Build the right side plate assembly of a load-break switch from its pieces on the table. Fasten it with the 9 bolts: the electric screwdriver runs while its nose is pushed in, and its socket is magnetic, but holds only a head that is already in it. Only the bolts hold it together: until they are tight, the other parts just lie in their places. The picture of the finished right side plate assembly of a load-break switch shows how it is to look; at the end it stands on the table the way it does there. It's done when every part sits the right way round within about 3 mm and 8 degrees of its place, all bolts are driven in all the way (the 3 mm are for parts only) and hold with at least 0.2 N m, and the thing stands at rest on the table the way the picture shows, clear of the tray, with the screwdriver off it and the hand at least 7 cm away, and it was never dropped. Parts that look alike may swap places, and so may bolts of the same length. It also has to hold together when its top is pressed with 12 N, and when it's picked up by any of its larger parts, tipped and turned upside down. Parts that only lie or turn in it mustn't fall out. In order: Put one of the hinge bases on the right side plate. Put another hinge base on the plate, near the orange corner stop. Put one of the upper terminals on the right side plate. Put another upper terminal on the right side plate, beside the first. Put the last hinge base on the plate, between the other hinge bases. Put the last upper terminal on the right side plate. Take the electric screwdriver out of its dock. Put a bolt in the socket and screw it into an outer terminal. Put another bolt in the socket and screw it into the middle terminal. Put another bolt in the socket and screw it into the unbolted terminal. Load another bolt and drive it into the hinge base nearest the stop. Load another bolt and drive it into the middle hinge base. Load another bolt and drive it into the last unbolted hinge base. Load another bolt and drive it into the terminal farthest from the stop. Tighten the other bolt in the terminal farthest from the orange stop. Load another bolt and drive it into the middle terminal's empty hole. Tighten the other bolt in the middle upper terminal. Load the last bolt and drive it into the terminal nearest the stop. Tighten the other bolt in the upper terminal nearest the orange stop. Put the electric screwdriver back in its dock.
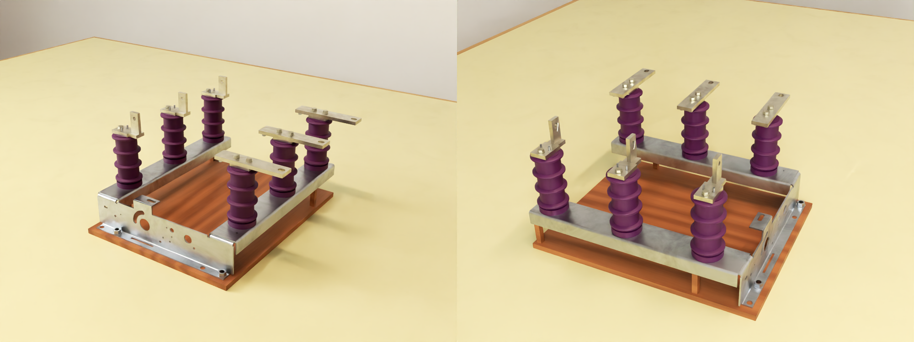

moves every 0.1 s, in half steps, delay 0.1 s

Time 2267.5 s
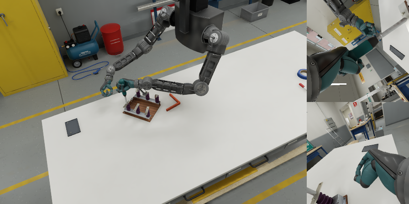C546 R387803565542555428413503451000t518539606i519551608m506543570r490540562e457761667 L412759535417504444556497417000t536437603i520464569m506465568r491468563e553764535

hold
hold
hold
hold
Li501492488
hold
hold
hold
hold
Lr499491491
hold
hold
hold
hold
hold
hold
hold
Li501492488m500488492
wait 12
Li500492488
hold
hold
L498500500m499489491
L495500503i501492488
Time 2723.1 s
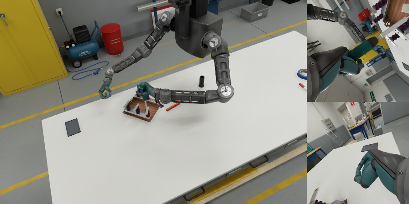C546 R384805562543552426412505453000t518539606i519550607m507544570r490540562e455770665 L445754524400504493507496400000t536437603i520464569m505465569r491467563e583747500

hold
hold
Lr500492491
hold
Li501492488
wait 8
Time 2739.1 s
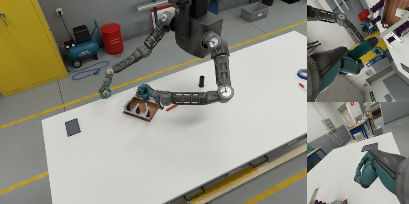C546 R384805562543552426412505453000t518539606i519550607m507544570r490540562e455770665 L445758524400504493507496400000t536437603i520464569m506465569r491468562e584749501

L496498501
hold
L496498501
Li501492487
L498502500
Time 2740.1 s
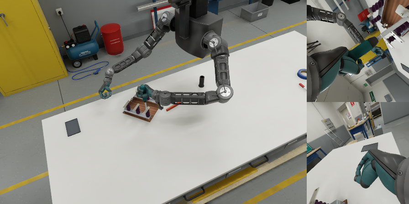C546 R384805562543552426412505453000t518539606i519550607m507544570r490540562e455770665 L444759524400504493507496400000t536437603i520464569m506465569r491468562e583749502

hold
L500502500
hold
hold
L500502500
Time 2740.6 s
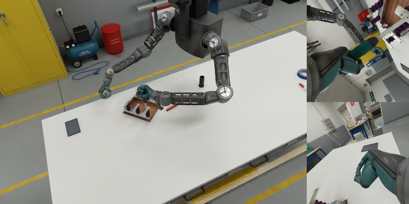C546 R384805562543552426412505453000t518539606i519550607m507544570r490540562e455770665 L445759524400504493507496400000t536437603i520464569m506465569r491467563e583750502

hold
L500498500
hold
hold
Li500492488
hold
Lr499492491
hold
hold
hold
Li501492488
hold
hold
hold
hold
hold
hold
hold
hold
Li502492488
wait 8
Li501492487m499488492
hold
hold
hold
Lm500489491
hold
hold
hold
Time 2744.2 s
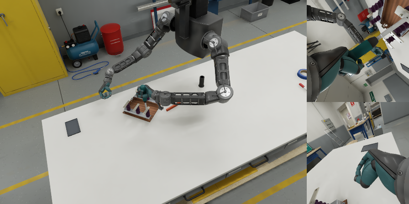C546 R384805562543552426412505453000t518539606i519550607m507544570r490540562e455770665 L445759524400504493507496400000t536437603i520464569m505465569r491468562e583749502

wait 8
Li500492488
hold
hold
Lr500491492
hold
Li501492488
hold
hold
hold
hold
hold
Lr499492491
hold
hold
hold
Li502492487
hold
hold
hold
hold
hold
hold
Lm500489490
hold
L498500500i501492487
Lm500489491
L500500500
L502500500
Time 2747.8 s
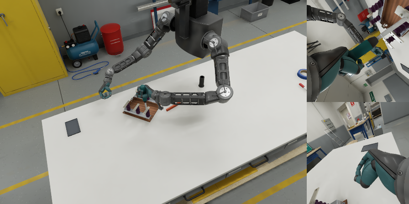C546 R384805562543552426412505453000t518539606i519550607m507544570r490540562e455770665 L444759524400504493507496400000t536437603i520464569m506465568r491468562e583749502

hold
L499500502
L497500503
L496500501i501492488
L495500497
L497500495
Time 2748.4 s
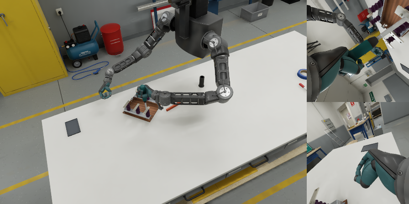C546 R384805562543552426412505453000t518539606i519550607m507544570r490540562e455770665 L444759524400505493507496400000t536437603i520464569m506465568r491468562e582749502

L501500496
L505500497
L506500501
L503500503
L501500506
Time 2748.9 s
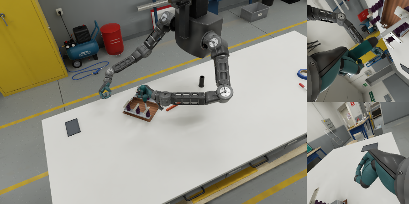C546 R384805562543552426412505453000t518539606i519550607m507544570r490540562e455770665 L445759524400505493507496400000t536437603i520464569m506465568r491468562e583749502

L497500505
L494502501
Lm499488491
hold
L498500500
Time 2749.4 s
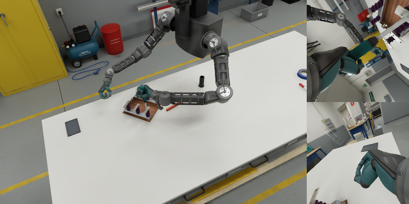C546 R384805562543552426412505453000t518539606i519550607m507544570r490540562e455770665 L444759524400505493507496400000t536437603i520464569m505465568r491468562e582749502

hold
hold
hold
hold
hold
hold
hold
hold
hold
Lm500489491
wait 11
Lm500488491r500491492
hold
hold
hold
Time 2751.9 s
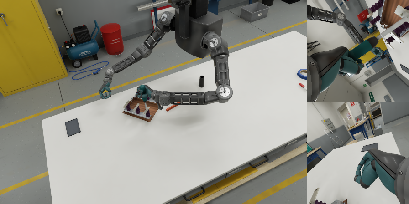C546 R384805562543552426412505453000t518539606i519550607m507544570r490540562e455770665 L444759524400505493507496400000t536437603i520464569m506465569r491467563e582749502

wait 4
Lr499492491
L502500500m500489491
L503500497
L505500497
L505500497
hold
hold
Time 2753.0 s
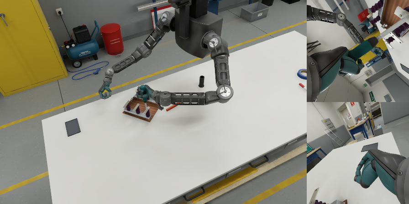C546 R384805562543552426412505453000t518539606i519550607m507544570r490540562e455770665 L445759524400505493507496400000t536437603i520464569m506465569r491468562e583749502

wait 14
Lr499491492
hold
hold
hold
hold
hold
hold
hold
hold
hold
Lm499489491
hold
hold
hold
hold
hold
hold
L498500500m500489491r500491492
L497498503
L495498503
L495498503
hold
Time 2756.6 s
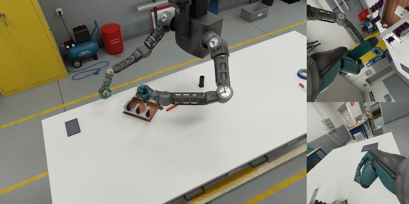C546 R384805562543552426412505453000t518539606i519550607m507544570r490540562e455770665 L444759524400505493507496400000t536437603i520464569m505465569r491467563e582749502

hold
hold
Li500492487
Lr499492491
hold
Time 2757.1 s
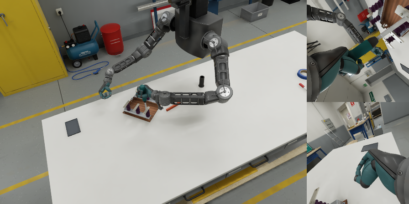C546 R384805562543552426412505453000t518539606i519550607m507544570r490540562e455770665 L444759524400505493507496400000t536437603i520464569m505465569r491467563e582749502

hold
hold
Li501492487
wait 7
Li502492488
hold
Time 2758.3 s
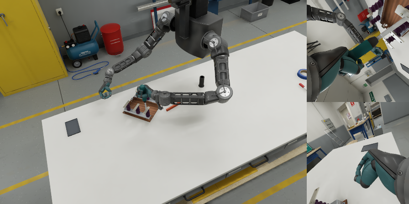C546 R384805562543552426412505453000t518539606i519550607m507544570r490540562e455770665 L444759524400505493507496400000t535437603i519464569m505465569r491467563e582749502

Lm500489490
hold
hold
hold
Lm500489491
hold
Li501492488
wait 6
L500500500
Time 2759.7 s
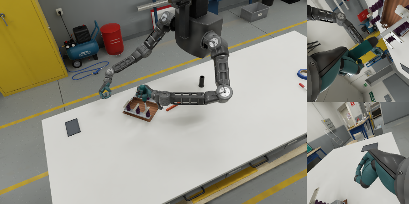C546 R384805562543552426412505453000t518539606i519550607m507544570r490540562e455770665 L444759524400505493507496400000t536437603i520464569m506465568r491467562e582749502

L502504500
L501510498
L501512498
L500510500500500502500
hold
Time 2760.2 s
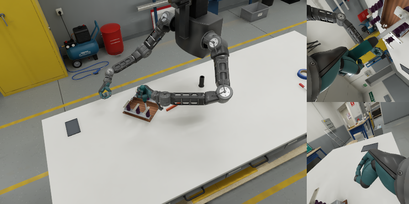C546 R384805562543552426412505453000t518539606i519550607m507544570r490540562e455770665 L444760524400505493507496400000t536437603i520464569m506465568r491468562e582749502

L500508500
L498510500
hold
Li501492488r500492491
L500508500
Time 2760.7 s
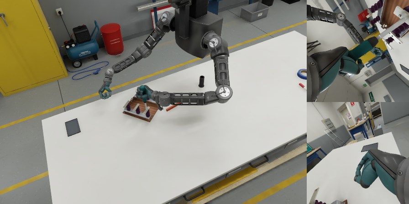C546 R384805562543552426412505453000t518539606i519550607m507544570r490540562e455770665 L444760524400505493507496400000t536437603i520464569m506465568r491467562e582750502

hold
L498510500
hold
hold
hold
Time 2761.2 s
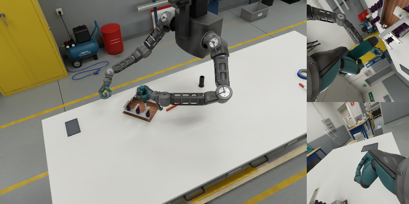C546 R384805562543552426412505453000t518539606i519550607m507544570r490540562e455770665 L444761524400506493507496400000t536437603i520464569m506465568r491468562e582750502

hold
L500510500
hold
hold
hold
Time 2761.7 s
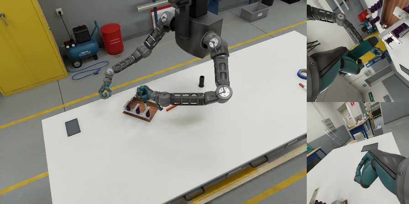C546 R384805562543552426412505453000t518539606i519550607m507544570r490540562e455770665 L444761524400506493507496400000t536437603i520464569m506465568r491468562e582750502

hold
L500510502m499488492
hold
hold
L500510500
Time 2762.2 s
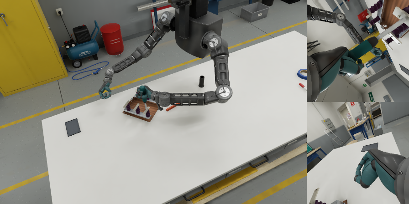C546 R384805562543552426412505453000t518539606i519550607m507544570r490540562e455770665 L444761524400506493507496400000t536437603i520464569m505465569r491467562e582750502

hold
Lm500489491
hold
hold
L500510500
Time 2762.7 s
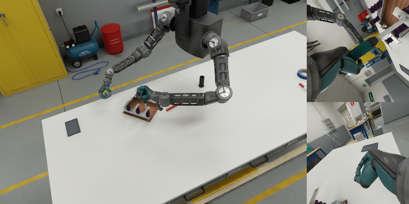C546 R384805562543552426412505453000t518539606i519550607m507544570r490540562e455770665 L444761524400506493507496400000t536437603i520464569m505465569r491467562e582750502

hold
hold
Lr499492491
hold
L500510502
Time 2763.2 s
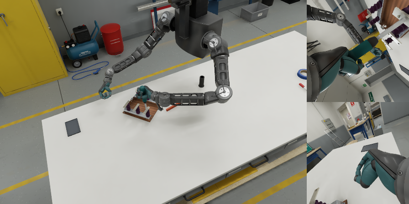C546 R384805562543552426412505453000t518539606i519550607m507544570r490540562e455770665 L444761524400506493507497400000t536437603i520464569m505465569r491468562e582750502

hold
hold
hold
L500510500m500489491
hold
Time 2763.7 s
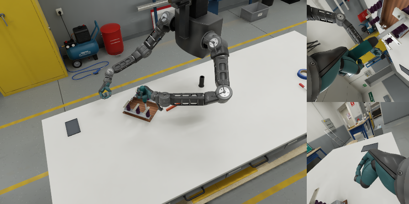C546 R384805562543552426412505453000t518539606i519550607m507544570r490540562e455770665 L444761524400506493507496400000t536437603i520464569m505465569r491468562e582750502

hold
hold
hold
hold
hold
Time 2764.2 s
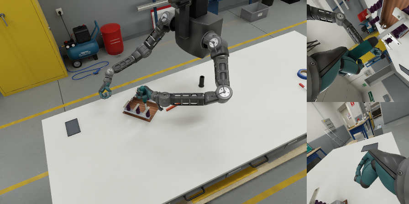C546 R384805562543552426412505453000t518539606i519550607m507544570r490540562e455770665 L444762524400506493507497400000t536437603i520464569m505465568r491468562e582750502

L498510500
hold
hold
hold
hold
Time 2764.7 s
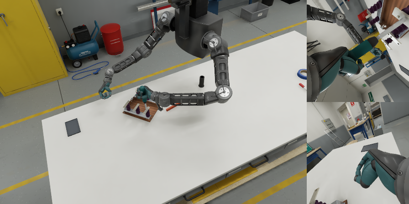C546 R384805562543552426412505453000t518539606i519550607m507544570r490540562e455770665 L443762524400506493507497400000t536437603i520464569m505465568r491468562e582750502

hold
Lr500491492
hold
hold
hold
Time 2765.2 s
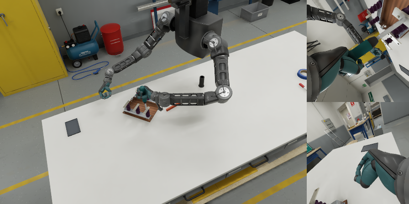C546 R384805562543552426412505453000t518539606i519550607m507544570r490540562e455770665 L443762524400506493507497400000t536437603i520464569m505465569r491467563e582750502

hold
hold
Li501492489
hold
hold
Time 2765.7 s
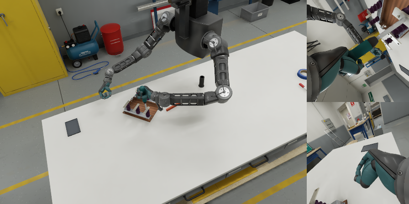C546 R384805562543552426412505453000t518539606i519550607m507544570r490540562e455770665 L443762524400506493507497400000t536437603i520464569m505465569r491467563e582750502

hold
Lm501489491r500492491
Le501524514
hold
hold
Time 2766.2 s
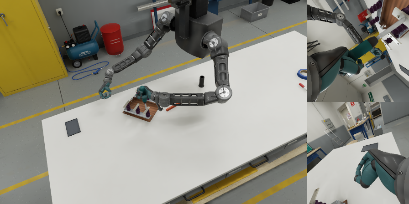C546 R384805562543552426412505453000t518539606i519550607m507544570r490540562e455770665 L443762524400506493507497400000t536437603i520464569m506465569r491467563e582751503

Lr499492491
Lm500489491
L502506501
L502502501m499489491
L504500501
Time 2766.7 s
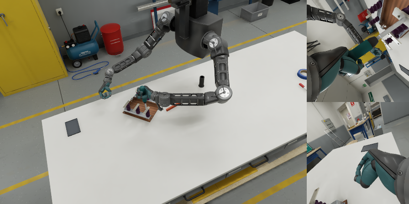C546 R384805562543552426412505453000t518539606i519550607m507544570r490540562e455770665 L444761524400506493507496400000t536437603i520464569m506465569r491467563e582751503

L504500501
L502500500499498502500
L502500500500496502500
L501500498500494502500i501492488
L501498498
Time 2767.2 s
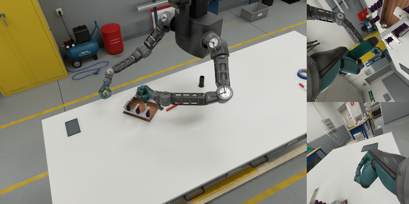C546 R384805562543552426412505453000t518539606i519550607m507544570r490540562e455770665 L444760524401505491509496400000t536437603i520464569m505465569r491467563e583751503

L502498500500496502500
L502496500
L500494500500500500500
hold
L498492500
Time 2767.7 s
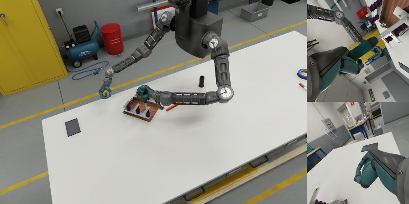C546 R384805562543552426412505453000t518539606i519550607m507544570r490540562e455770665 L445760523401504489511496401000t536437603i520464569m505465569r491467563e584752503

hold
Li502492488
L500498498
hold
L500498498500500498500
L500500500
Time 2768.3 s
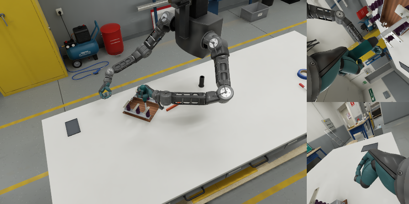C546 R384805562543552426412505453000t518539606i519550607m507544570r490540562e455770665 L445759523401504489511496401000t536437603i520464569m505465569r491467562e584751503

Li501492488
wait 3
Lm500489491
hold
L500498500
L500496500
Li501492487
L500496500
L500494500
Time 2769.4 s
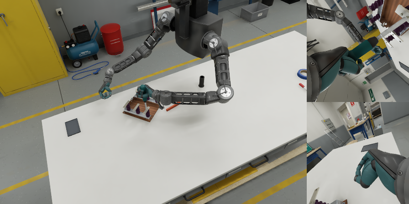C546 R384805562543552426412505453000t518539606i519550607m507544570r490540562e455770665 L445759523401504489511496401000t536437603i520464569m506465569r491467562e584751502

hold
L500498498
hold
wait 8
L500496500
L500490502
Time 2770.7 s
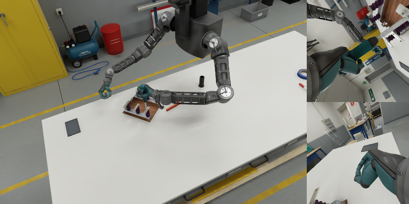C546 R384805562543552426412505453000t518539606i519550607m507544570r490540562e455770665 L445758523401504489511496401000t536437603i520464569m506465569r491467562e584750502

L503488505
L507490511
L508492515
L506494515
hold
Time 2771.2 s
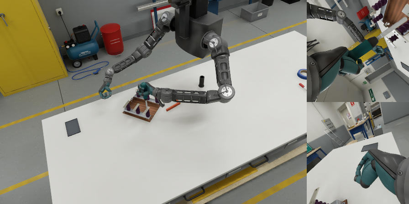C546 R384805562543552426412505453000t518539606i519550607m507544570r490540562e455770665 L446756526401504489511496401000t536437603i520464569m506465569r491467562e585749501

L500498502
hold
hold
hold
hold
Li500492487
hold
hold
Li501492487
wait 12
Lr500492491
hold
hold
Li502492487
hold
Lm499489490
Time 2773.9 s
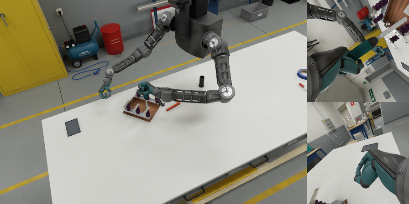C546 R384805562543552426412505453000t518539606i519550607m507544570r490540562e455770665 L446756527401504489511496401000t536437603i520464569m506465569r491468562e585749501

hold
hold
Li501492487m500489491
hold
hold
hold
hold
hold
hold
Lr499492491
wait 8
Lr499491492
hold
Lm500488491
Li501492488
hold
hold
hold
hold
hold
L500502500
L500508500
L502510500
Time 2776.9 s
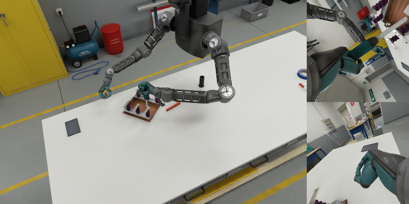C546 R384805562543552426412505453000t518539606i519550607m507544570r490540562e455770665 L446756527401504489511496401000t536437603i520464569m506465569r491467563e585749501

L502510500
L500508498
L500506498
L500504500
L500504500
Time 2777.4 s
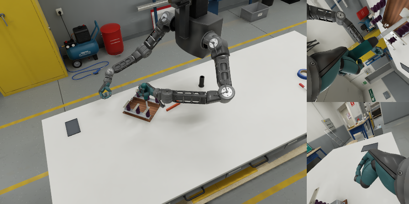C546 R384805562543552426412505453000t518539606i519550607m507544570r490540562e455770665 L447758527401504489510496401000t536437603i520464569m506465569r491467563e586750502

Li500492487
L500502500
L500502500r500492491
L500504500
L500498500
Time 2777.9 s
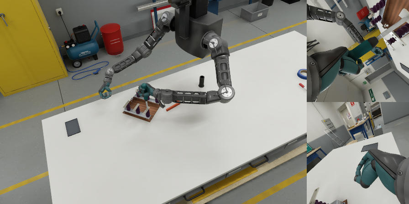C546 R384805562543552426412505453000t518539606i519550607m507544570r490540562e455770665 L446759527401504489511496401000t535437603i519464569m506465569r491467563e585751503

Li501492487
Lm499489491
hold
hold
hold
